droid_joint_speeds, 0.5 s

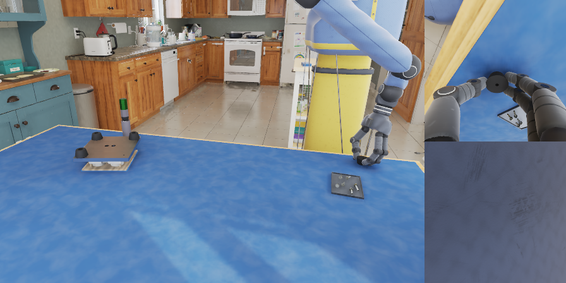R joints 84 3 -126 100 -69 -21 151, 614 24 26, 17 -22 -96, 79 62 0, 32, tips 0 -26 175, 15 28 177, -15 27 178. Torso joints 856. Base. Camera 1780 -255 522, -89 -25 -38, -27 96 0

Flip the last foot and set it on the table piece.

[0.09, 0.01, 0.04, 0.10, -0.06, 0.05, 0.06, 0.89, 0.000, 0.000, 0.000, 0.000, 0.000, 0.000, 0.000, 0.000, 0.000, -0.002, 0.000, 0.000, 0.000]
